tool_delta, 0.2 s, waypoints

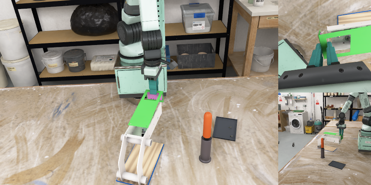R 17 594 947, 0 100 1, -30 1 -95, 16. Camera 1579, -4 54 84, 100 8 0

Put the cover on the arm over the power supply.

R498505520499500502484
